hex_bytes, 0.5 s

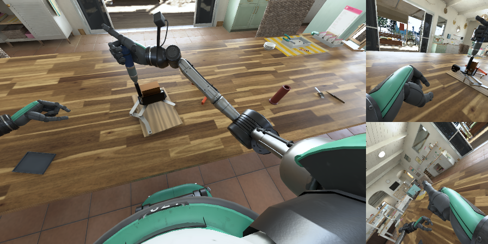R -243 216 392, -87 5 -50, -50 -1 87, 0, tips 65 96 80, 22 39 68, 5 39 73, -11 35 71, -29 48 77. L -488 433 314, 78 59 21, 4 27 -96, 7, tips 14 -31 124, 15 -63 125, 7 -44 74, -10 -40 66, -21 -39 59. Base. Head -14 49. Camera 507, 3 84 55, 100 -3 0

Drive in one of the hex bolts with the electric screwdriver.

8207FB806800800800FFF800800800800800800800800800800800800800800800800800800800800800ECE800800800800800800800800800800800800800800800800800800800800
